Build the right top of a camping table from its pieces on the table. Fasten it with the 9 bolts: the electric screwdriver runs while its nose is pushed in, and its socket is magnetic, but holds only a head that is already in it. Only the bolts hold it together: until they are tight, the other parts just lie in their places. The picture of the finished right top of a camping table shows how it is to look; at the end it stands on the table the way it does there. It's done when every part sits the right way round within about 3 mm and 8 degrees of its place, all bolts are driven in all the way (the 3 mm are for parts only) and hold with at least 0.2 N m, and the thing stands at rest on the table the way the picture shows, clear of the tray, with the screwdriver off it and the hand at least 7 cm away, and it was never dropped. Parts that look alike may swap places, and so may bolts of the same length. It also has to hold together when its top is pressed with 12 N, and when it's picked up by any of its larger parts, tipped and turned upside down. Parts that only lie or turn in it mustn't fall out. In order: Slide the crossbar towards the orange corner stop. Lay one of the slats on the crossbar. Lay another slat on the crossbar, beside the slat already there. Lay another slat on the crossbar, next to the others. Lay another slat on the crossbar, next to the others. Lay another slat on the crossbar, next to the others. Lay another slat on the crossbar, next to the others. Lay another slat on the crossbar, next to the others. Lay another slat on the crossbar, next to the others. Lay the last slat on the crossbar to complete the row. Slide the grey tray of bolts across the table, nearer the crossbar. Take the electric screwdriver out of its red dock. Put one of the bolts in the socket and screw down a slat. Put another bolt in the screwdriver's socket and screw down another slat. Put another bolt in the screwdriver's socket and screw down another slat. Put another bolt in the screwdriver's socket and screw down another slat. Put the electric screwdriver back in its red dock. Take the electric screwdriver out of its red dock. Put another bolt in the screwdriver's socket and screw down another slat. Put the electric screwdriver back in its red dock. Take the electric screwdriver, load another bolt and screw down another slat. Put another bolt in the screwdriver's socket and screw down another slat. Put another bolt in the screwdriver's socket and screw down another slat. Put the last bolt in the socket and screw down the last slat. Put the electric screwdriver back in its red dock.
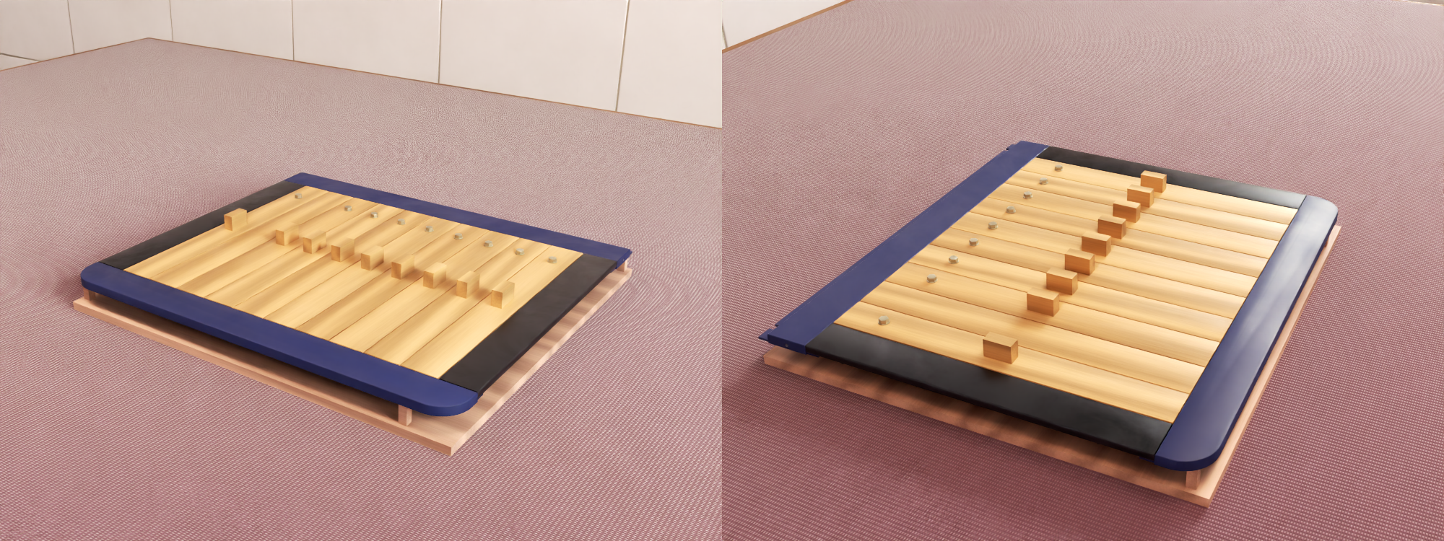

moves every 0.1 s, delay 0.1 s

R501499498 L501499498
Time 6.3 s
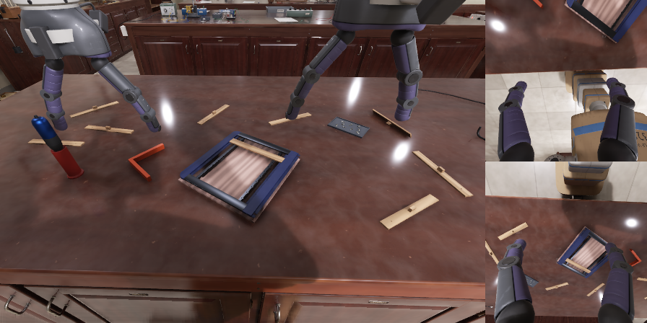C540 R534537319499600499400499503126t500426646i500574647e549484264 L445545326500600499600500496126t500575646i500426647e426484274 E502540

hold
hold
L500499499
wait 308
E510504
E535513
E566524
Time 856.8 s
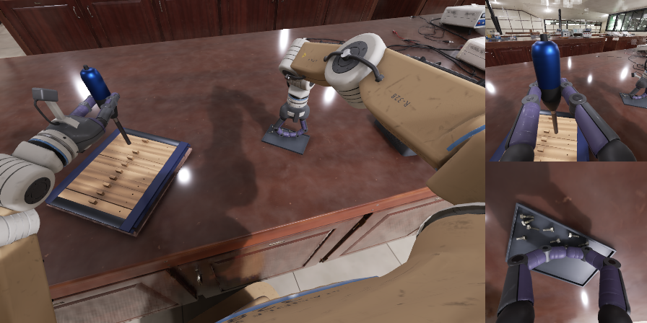C550 R541637391501600501600499496000t500493627i500507627e549550337 L429573351519510598598496481023t500495651i500455656e430602242 E472550

Rt500508496i500486491 Lt501445452i499572482
R502500496t500506497i500489493 Lt501446453i499572482
Rt500503499i500492496 Lt501445452i499572482
Rt500501500i500496498 Lt501446453i499572482
Rt500499501i500500501 Lt501445452i499572482
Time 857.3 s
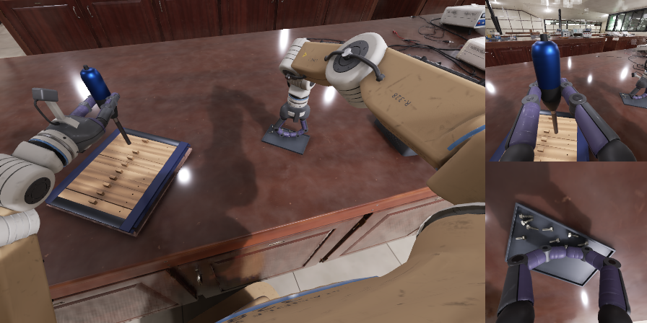C550 R541637391501600501600499496000t500492627i500506628e550550337 L429573351519510598598496481023t500495651i500455656e430602241 E472550

Lt501446453i499572482
R501499497i500499500 Lt501445452i499572482
Rt500502500i500497499 Lt501446453i499572482
R500498496t500503500i500496499 Lt501445452i499572482
Ri500495498 Lt501446453i499572482
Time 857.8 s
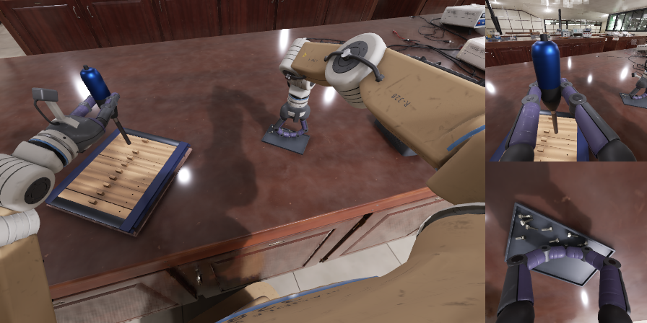C550 R541637391501600501600499496000t500492628i500507628e550550337 L429573351519510598598496481023t500495651i500455656e430602241 E472550

Rt500504499i500494497 Lt501445452i499572482
Rt500505498i500493496 Lt501446453i499572482
Ri500492495 Lt501445452i499572482
Rt500506497i500491495 Lt501446453i499572482
Ri500490494 Lt501445452i499572482
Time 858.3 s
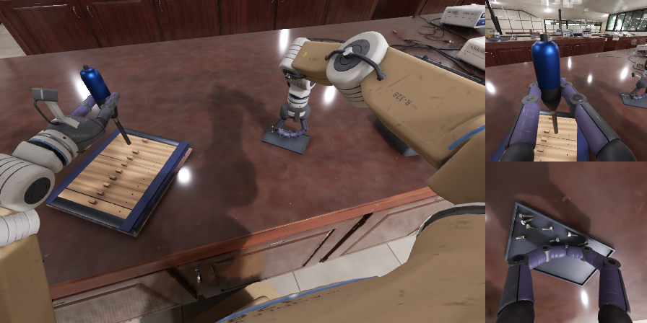C550 R541637391501600501600499496000t500493628i500507629e550549337 L429573351519510598598496481023t500495651i500455656e430602241 E472550

R501498497t500507496 Lt501446453i499572482
Ri500489493 Lt501445452i499572482
Rt500508496i500488493 Lt501446453i499572482
Ri500487492 Lt501445452i499572482
R500498496t500508495i500486491 Lt501446453i499572482
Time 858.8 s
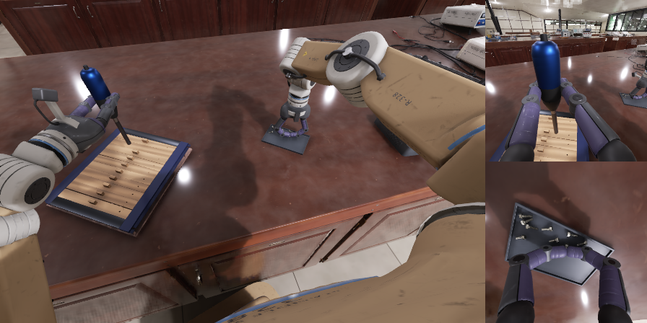C550 R541637391501600501600499496000t500494628i500507629e550549337 L429573351519510598598496481023t500495651i500455656e430602241 E472550

Rt500505497i500489493 Lt501445452i499572482
Rt500503499i500493496 Lt501446453i499572482
R500497497t500501500i500496498 Lt501445452i499572482
R500495497 Lt501446453i499572482
R500494497 Lt501445452i499572482
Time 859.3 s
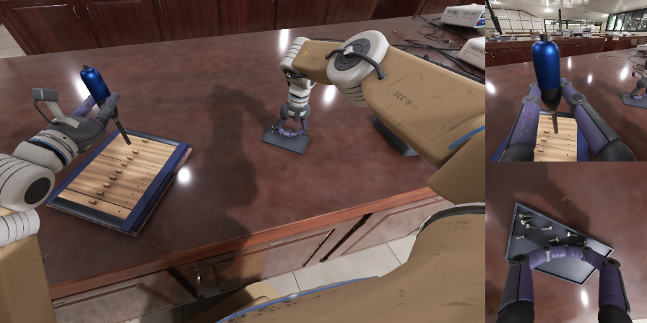C550 R541637391501600501600499496000t500493629i500507629e550549337 L429573351519510598598496481023t500495651i500455656e429602241 E472550

R500493496 Lt501446453i499572482
R500492496 Lt501445452i499572482
R501492497 Lt501446453i499572482
R501493497 Lt501445452i499572482
Lt501446453i499572482
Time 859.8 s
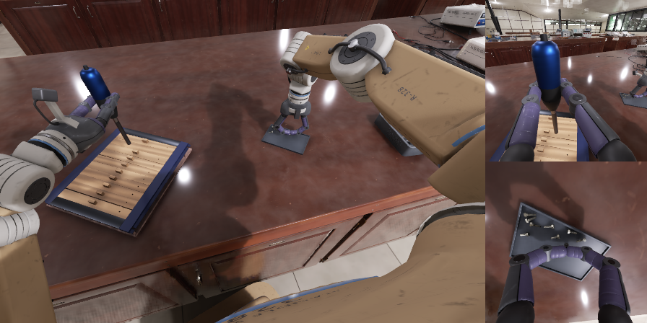C550 R541634391501600501600499496000t500493629i500507629e551547337 L429573351519510598598496481023t500495651i500455656e429602241 E472550

Lt501445452i499572482
Lt501446453i499572482
Lt501445452i499572482
Lt501446453i499572482
Lt501445452i499572482
Lt501446453i499572482
Lt501445452i499572482
Lt501446453i499572482
Lt501445452i499572482
Lt501446453i499572482
Lt501445452i499572482
Lt501446453i499572482
Lt501445452i499572482
Lt501446453i499572482
Ri500495497 Lt501445452i499572482
Lt501446453i499572482
Lt501445452i499572482
Lt501446453i499572482
Lt501445452i499572482
Lt501446453i499572482
Lt501445452i499572482
Lt501446453i499572482
Lt501445452i499572482
Lt501446453i499572482
Lt501445452i499572482
Lt501446453i499572482
Lt501445452i499572482
Lt501446453i499572482
Lt501445452i499572482
Lt501446453i499572482
Lt501445452i499572482
Lt501446453i499572482
Lt501445452i499572482
Lt501446453i499572482
Lt501445452i499572482
Lt501446453i499572482
Lt501445452i499572482
Lt501446453i499572482
Lt501445452i499572482
Lt501446453i499572482
Lt501445452i499572482
Lt501446453i499572482
Lt501445452i499572482
Lt501446453i499572482
Lt501445452i499572482
Lt501446453i499572482
Lt501445452i499572482
Lt501446453i499572482
Lt501445452i499572482
Lt501446453i499572482
Lt501445452i499572482
Lt501446453i499572482
Lt501445452i499572482
Lt501446453i499572482
Lt501445452i499572482
Lt501446453i499572482
Lt501445452i499572482
Lt501446453i499572482
Lt501445452i499572482
Lt501446453i499572482
Lt501445452i499572482
Lt501446453i499572482
Lt501445452i499572482
Lt501446453i499572482
Lt501445452i499572482
Lt501446453i499572482
Lt501445452i499572482
Lt501446453i499572482
R500496497 Lt501445452i499572482
R500495497 Lt501446453i499572482
R499492496500502500500 Lt501445452i499572482
R498489494500504500500 Lt501446453i499572482
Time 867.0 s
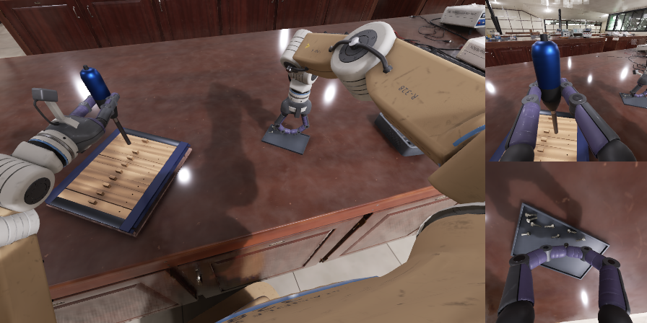C550 R541633391501600501600499496000t500493629i500506629e551546337 L429573351519510598598496481023t500495651i500455656e429602241 E472550

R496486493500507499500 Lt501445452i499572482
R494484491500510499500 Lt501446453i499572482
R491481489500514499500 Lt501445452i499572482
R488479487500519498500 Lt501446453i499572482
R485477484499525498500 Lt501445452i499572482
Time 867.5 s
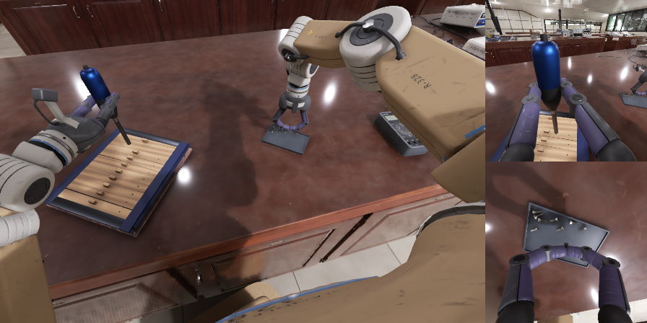C550 R538626389502600501598498481000t500493629i500506629e553540338 L429573351519510598598496481023t500495651i500455656e429602241 E472550

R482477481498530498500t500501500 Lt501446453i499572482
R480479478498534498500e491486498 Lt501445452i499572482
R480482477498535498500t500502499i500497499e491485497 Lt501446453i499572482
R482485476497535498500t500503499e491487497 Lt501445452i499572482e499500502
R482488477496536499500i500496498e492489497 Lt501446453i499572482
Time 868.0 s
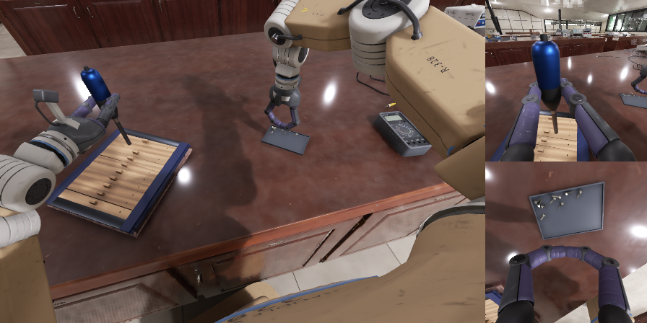C550 R529617381505600497574494434000t500494629i500505629e551534337 L429574351519510598598496481023t500495651i500455656e430602241 E472550

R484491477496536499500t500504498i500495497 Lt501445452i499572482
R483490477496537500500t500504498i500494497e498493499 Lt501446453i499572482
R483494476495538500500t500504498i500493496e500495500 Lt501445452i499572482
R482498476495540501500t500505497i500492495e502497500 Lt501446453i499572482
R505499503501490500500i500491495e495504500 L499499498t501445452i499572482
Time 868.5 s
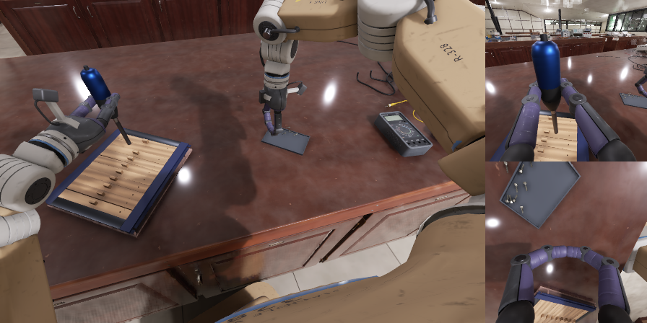C550 R519612370501599489518489402000t500495629i500505629e552528336 L429573351519510598598496481023t500495651i500455656e430602241 E472550

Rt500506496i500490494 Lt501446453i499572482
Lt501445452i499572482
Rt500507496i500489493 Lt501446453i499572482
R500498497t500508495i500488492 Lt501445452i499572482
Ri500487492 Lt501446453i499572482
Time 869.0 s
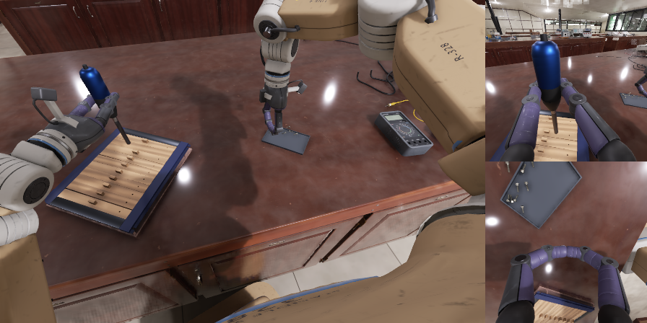C550 R520612371502599489527489404000t500495629i500505629e552528336 L429572351519510598598496481023t500495651i500455656e430602241 E472550

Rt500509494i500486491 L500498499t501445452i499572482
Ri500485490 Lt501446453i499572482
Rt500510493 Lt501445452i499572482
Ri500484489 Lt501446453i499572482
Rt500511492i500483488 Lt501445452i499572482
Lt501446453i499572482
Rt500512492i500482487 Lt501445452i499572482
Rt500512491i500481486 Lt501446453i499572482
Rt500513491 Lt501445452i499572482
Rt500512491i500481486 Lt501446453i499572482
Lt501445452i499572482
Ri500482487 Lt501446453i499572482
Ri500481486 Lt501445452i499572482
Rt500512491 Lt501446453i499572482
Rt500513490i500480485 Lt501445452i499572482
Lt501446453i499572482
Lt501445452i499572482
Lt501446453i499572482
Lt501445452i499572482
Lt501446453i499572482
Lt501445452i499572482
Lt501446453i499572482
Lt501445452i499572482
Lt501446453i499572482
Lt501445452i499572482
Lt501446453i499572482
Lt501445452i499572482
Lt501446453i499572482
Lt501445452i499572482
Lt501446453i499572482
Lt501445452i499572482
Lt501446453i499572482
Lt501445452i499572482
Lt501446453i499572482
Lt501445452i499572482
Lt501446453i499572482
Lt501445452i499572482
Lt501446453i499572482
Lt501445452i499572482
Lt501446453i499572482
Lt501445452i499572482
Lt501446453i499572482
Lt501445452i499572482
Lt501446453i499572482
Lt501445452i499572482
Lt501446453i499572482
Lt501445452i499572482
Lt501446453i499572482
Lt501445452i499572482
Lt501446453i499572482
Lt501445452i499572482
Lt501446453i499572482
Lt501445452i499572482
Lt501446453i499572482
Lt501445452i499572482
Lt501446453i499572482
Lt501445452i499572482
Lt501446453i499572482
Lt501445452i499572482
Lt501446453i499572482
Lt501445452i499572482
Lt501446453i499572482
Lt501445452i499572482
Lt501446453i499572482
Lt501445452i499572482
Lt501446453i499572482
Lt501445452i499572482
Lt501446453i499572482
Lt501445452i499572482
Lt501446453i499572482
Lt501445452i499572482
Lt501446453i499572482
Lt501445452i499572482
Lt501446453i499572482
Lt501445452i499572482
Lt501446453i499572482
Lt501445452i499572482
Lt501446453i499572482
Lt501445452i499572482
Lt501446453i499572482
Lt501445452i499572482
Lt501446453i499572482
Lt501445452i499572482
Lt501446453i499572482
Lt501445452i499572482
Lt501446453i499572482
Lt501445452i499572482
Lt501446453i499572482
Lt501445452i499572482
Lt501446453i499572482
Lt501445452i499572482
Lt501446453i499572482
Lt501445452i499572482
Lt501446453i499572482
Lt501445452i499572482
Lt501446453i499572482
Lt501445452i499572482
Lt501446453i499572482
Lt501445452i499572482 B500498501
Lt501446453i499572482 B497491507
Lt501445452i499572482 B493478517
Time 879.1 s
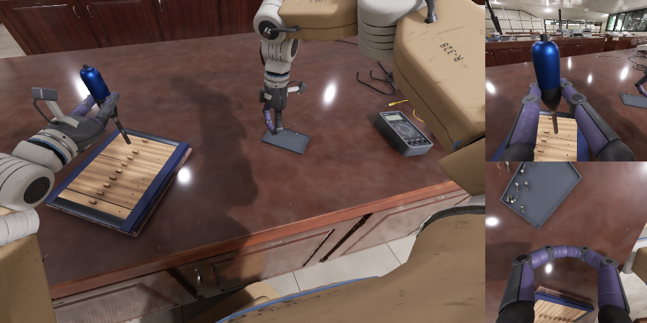C550 R521612371502599489527489404000t500496630i500505630e552528336 L429572351519510598598496481023t500495651i500455656e430602242 E472550

Lt501446453i499572482 B490465527
Lt501445452i499572482 B488455534
Lt501446453i499572482 B487450538
Lt501445452i499572482 B485446541
Lt501446453i499572482 B486449539
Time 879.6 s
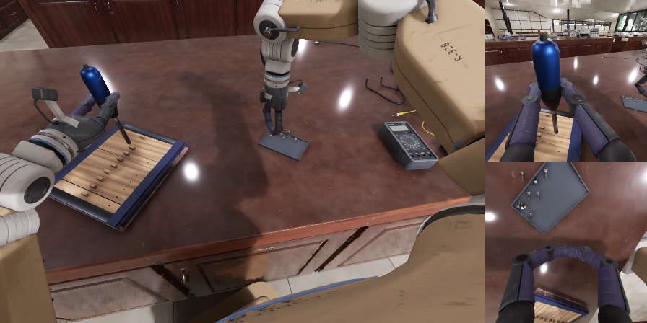C550 R521612371502599489527489404000t500496630i500505630e552528336 L429572351519510598598496481023t500495651i500455656e430602242 E472550

Lt501445452i499572482 B488456533
Lt501446453i499572482 B491467524
Lt501445452i499572482 B494481514
Lt501446453i499572482
Lt501445452i499572482
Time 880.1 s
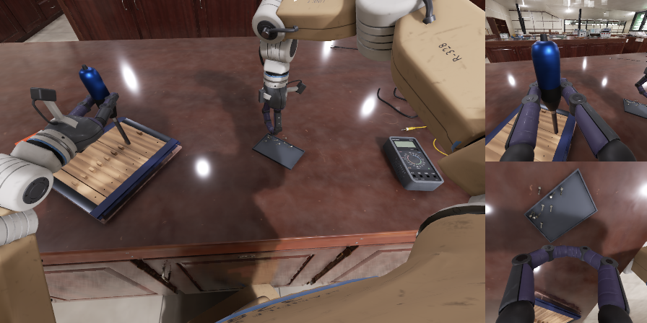C550 R519612371502599489527489404000t500496630i500505630e550528336 L428572351519510598598496481023t500495651i500455656e428602241 E472550

Lt501446453i499572482
Lt501445452i499572482
Lt501446453i499572482
Lt501445452i499572482
Lt501446453i499572482
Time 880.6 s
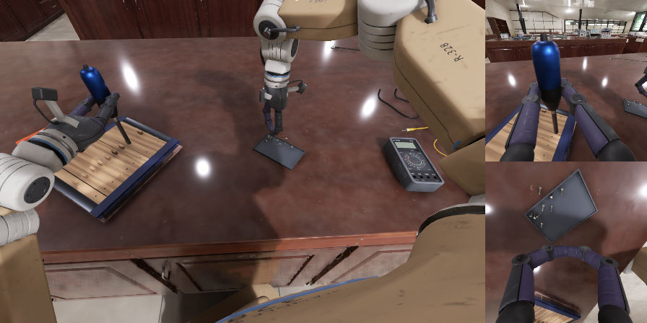C550 R520612371502599489527489404000t500496630i500505630e552528336 L429572351519510598598496481023t500495651i500455656e429602241 E472550

Lt501445452i499572482
Lt501446453i499572482
Lt501445452i499572482
Lt501446453i499572482
Lt501445452i499572482
Lt501446453i499572482
Lt501445452i499572482
Lt501446453i499572482
R502500499501498500500 Lt501445452i499572482
R504502502501496500500 Lt501446453i499572482
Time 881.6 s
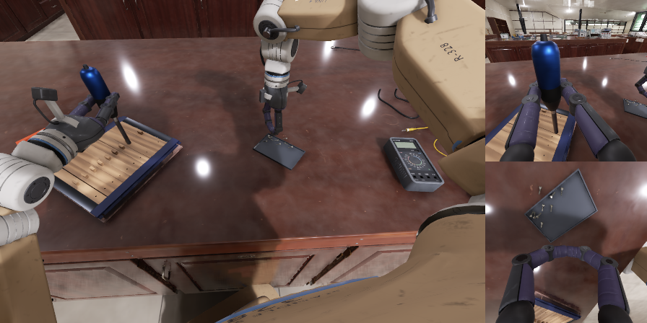C550 R520612371502599489527489404000t500496630i500505630e552528336 L429572351519510598598496481023t500495651i500455656e430602241 E472550

R508506507501493500500t500508493i500485489 Lt501445452i499572482
R512510511502488501500t500497498i500499496 Lt501446453i499572482
R517514516504484501500t500488501i500511500 Lt501445452i499572482
R521517520504481501500t500486503i500514501 Lt501446453i499572482
R521519521504480501500t500490501 Lt501445452i499572482
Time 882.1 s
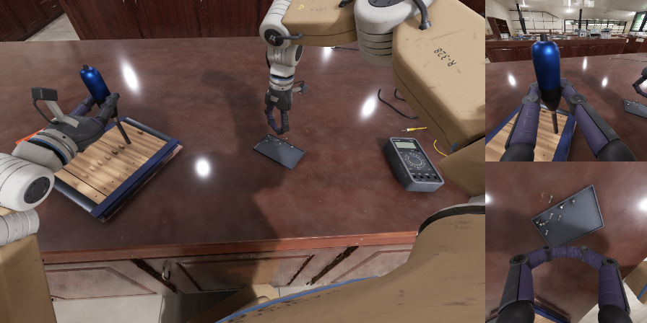C550 R526616377502600493543492410000t500492629i500506628e552530337 L429572351519510598598496481023t500495651i500455656e430602241 E472550

R519518519504481502500e499520502 Lt501446453i499572482
R517519516504484501500t500499499 Lt501445452i499572482
R514521512504487501500e496525501 Lt501446453i499572482
R508519507503491501500 Lt501445452i499572482
R506517502502495500500 Lt501446453i499572482
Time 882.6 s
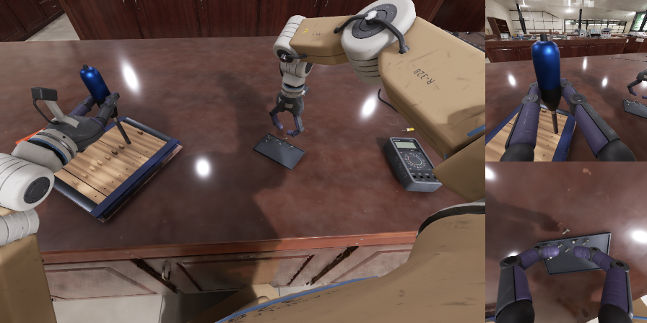C550 R535628387502600499569498427020t500482630i500518630e552540338 L429572351519510598598496481023t500495651i500455656e429602241 E472550

R502511499 Lt501445452i499572482
R501506499 Lt501446453i499572482
R500502497 Lt501445452i499572482
Lt501446453i499572482
Lt501445452i499572482
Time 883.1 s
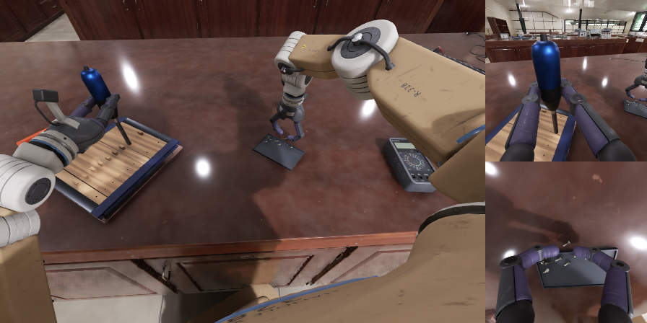C550 R536635388502600500572499431020t500482630i500518631e551545337 L429573351519510598598496481023t500495651i500455656e430602241 E472550

Lt501446453i499572482
Lt501445452i499572482
Lt501446453i499572482
Lt501445452i499572482
Lt501446453i499572482
Lt501445452i499572482
Lt501446453i499572482
Lt501445452i499572482
Lt501446453i499572482
Lt502445452i499572482
Lt501446453i499572482
Lt502445452i499572482
Lt502446453i499572482
Lt502445452i499572482
Lt502446453i499572482
Lt502445452i499572482
Lt502446453i499572482
Lt502445452i499572482
Lt502446453i499572482
Lt502445452i499572482
Lt502446453i499572482
Lt502445452i499572482
Lt502446453i499572482
Lt502445452i499572482
Lt502446453i499572482
Lt502445452i499572482
Lt502446453i499572482
Lt502445452i499572482
Lt502446453i499572482
Lt502445452i499572482
Lt502446453i499572482
R501499497500499500500 Lt502445452i499572482
R501500498500498500500 Lt502446453i499572482
R501501498500497501500 Lt502445452i499572482
R501501498 Lt502446453i499572482
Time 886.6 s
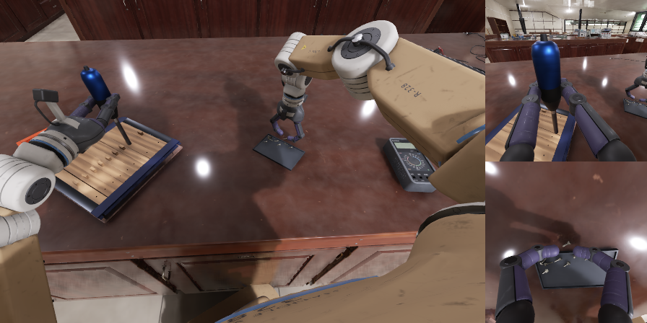C550 R536635388502600500573499431020t500482630i500518631e551546337 L429573351519510598598496481023t500495651i500455656e430602241 E472550

R501502497501499500500 Lt502445452i499572482
R501502497 Lt502446453i499572482
R501501497 Lt502445452i499572482
R500500497500500500500 Lt502446453i499572482
R500500497 Lt502445452i499572482
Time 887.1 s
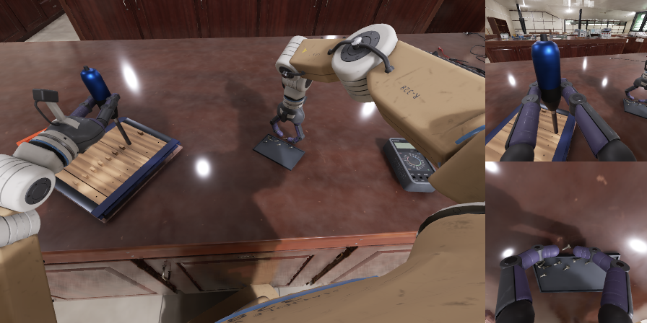C550 R537637389501600501574500433020t500482630i500518631e551547337 L429573351519510598598496481023t500495651i500455656e430602241 E472550

R500500497 Lt502446453i499572482
R500500496 Lt502445452i498572482
Lt502446453i498572482
R500499497 Lt502445452i498572482
R500499497 Lt502446453i498572482
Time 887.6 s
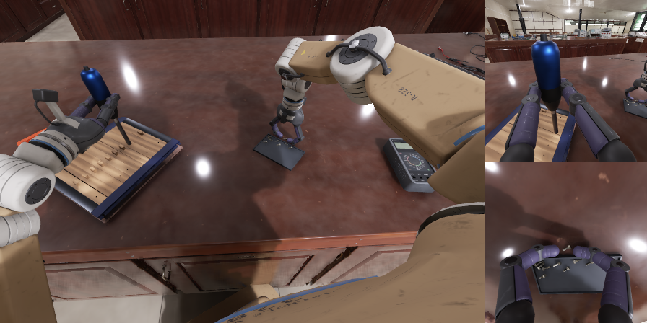C550 R537638389501600501574500433020t500482630i500518631e551548337 L429573351519510598598496481023t500495651i500455656e430602241 E472550

R500500497 Lt502445452i498572482
R501500497 Lt502446453i498572482
R500498497 Lt502445452i498572482
Lt502446453i498572482
Ri500500501 Lt502445452i498572482
Lt502446453i498572482
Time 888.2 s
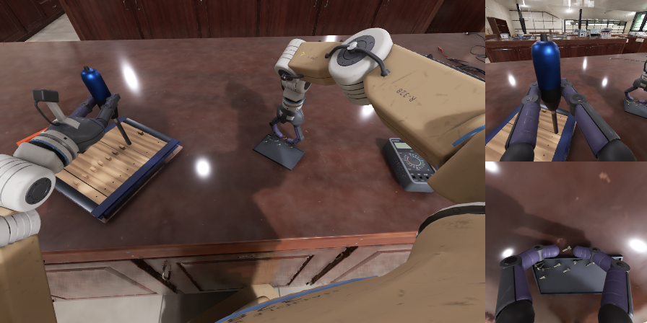C550 R537638389501600501574500433020t500482630i500518630e550548337 L429573351519510598598496481023t500495651i500455656e430602241 E472550

Lt502445452i498572482
Lt502446453i498572482
Lt502445452i498572482
Lt502446453i498572482
Lt502445452i498572482
Lt502446453i498572482
Lt502445452i498572482
R501498497 Lt502446453i498572482
Lt502445452i498572482
R501499497t500501500i500499500 Lt502446453i498572482
Rt500503499i500495498 Lt502445452i498572482
Rt500504498i500494497 Lt502446453i498572482
Rt500504498i500493497 Lt502445452i498572482
Rt500503499 Lt502446453i498572482
R500498497t500503500 Lt502445452i498572482
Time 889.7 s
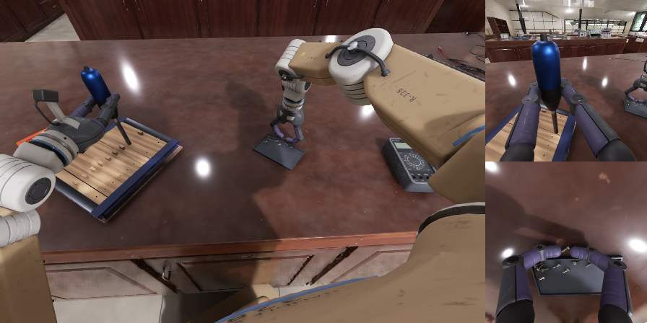C550 R537638389501600501574500433010t500485628i500512628e550548337 L429573351519510598598496481023t500495651i500455656e430602241 E472550

R500499497i500499500 Lt502446453i498572482
Rt500503500i500497500 Lt502445452i498572482
Lt502446453i498572482
R501499496t500498502i500503503 Lt502445452i498572482
Rt500499502i500502503 Lt502446453i498572482
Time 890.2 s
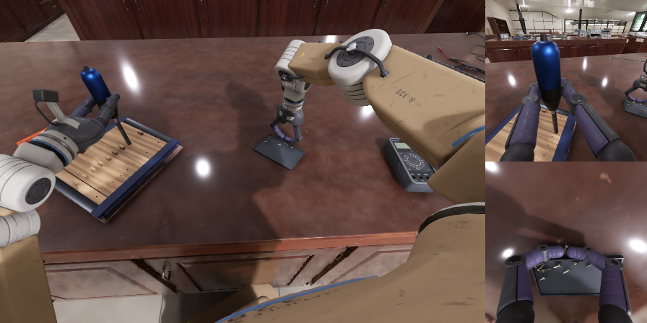C550 R537639389501600501574500433002t500489628i500508627e550548337 L429573351519510598598496481023t500495651i500455656e430602241 E472550

Rt500501501i500499501 Lt502445452i498572482
R500500497t500503499i500495498 Lt502446453i498572482
R500500497t500504499 Lt502445452i498572482
Ri500496498 Lt502446453i498572482
R501498496 Lt502445452i498572482
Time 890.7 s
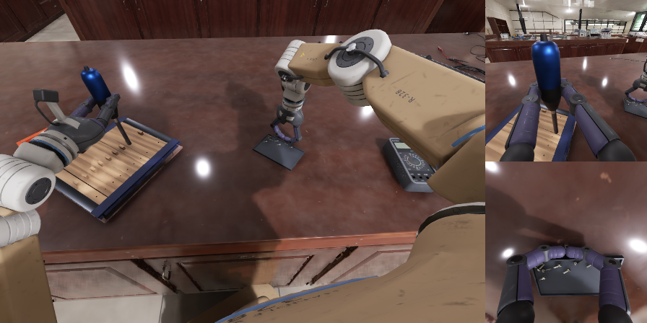C550 R537639389501600501574500433000t500491628i500506628e550549337 L429573351519510598598496481023t500495651i500455656e430602241 E472550

Rt500502500i500497499 Lt502446453i498572482
R501499496i500496499 Lt502445452i498572482
Rt500503500 Lt502446453i498572482
Lt502445452i498572482
Rt500503499i500496498 Lt502446453i498572482
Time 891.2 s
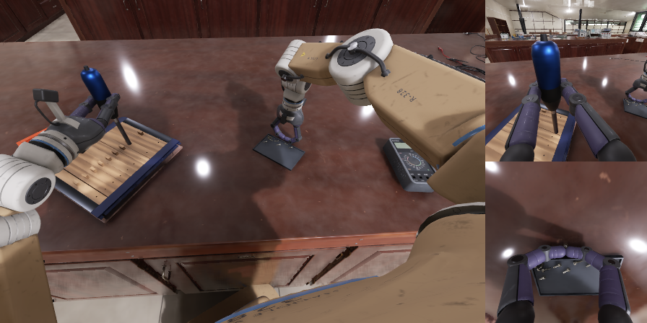C550 R537639389501600501574500433000t500492628i500506629e551548337 L429573351519510598598496481023t500495651i500455656e430602241 E472550

Ri500495498 Lt502445452i498572482
Lt502446453i498572482
Re498500500 Lt502445452i498572482
Rt500507496i500489493 Lt502446453i498572482
Rt500508496i500488493 Lt502445452i498572482
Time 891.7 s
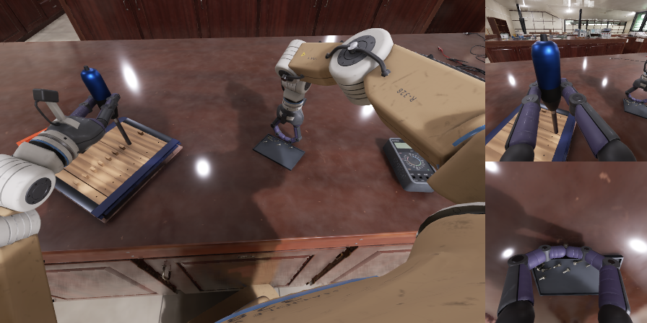C550 R537639389501600501574500433000t500492628i500506629e551548337 L429573351519510598598496481023t500495651i500455656e430602241 E472550

Rt500509495i500487492 Lt502446453i498572482
Ri500486491 Lt502445452i498572482
R501499497t500510494 Lt502446453i498572482
Ri500485490 Lt502445452i498572482
Ri500484489 Lt502446453i498572482
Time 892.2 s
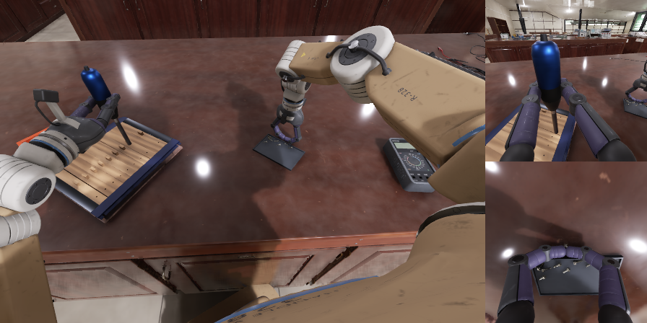C550 R537639389501600501574500433000t500492629i500506629e551547337 L429573351519510598598496481023t500495651i500455656e430602241 E472550

Rt500511493 Lt502445452i498572482
Ri500483488 Lt502446453i498572482
Rt500512492i500482487 Lt502445452i498572482
Lt502446453i498572482
R500498496i500481486 Lt502445452i498572482
Rt500513491i500480485 Lt502446453i498572482
Rt500514491i500479485 Lt502445452i498572482
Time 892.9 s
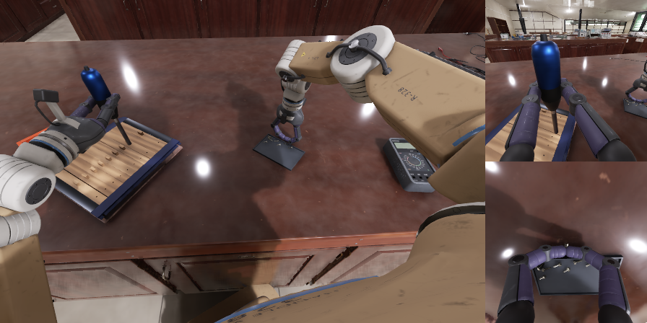C550 R537638389501600501574500433000t500493628i500506629e551547337 L429573351519510598598496481023t500495651i500455656e430602241 E472550

Ri500478484 Lt502446453i498572482
Rt500514491i500478483 Lt502445452i498572482
Rt500514490i500477482 Lt502446453i498572482
R501499497t500515489i500477481 Lt502445452i498572482
Lt502446453i498572482
Lt502445452i498572482
Lt502446453i498572482
Lt502445452i498572482
Lt502446453i498572482
R500498497 Lt502445452i498572482
Lt502446453i498572482
Lt502445452i498572482
Lt502446453i498572482
Lt502445452i498572482
R500497497i500476480 Lt502446453i498572482
Lt502445452i498572482
Lt502446453i498572482
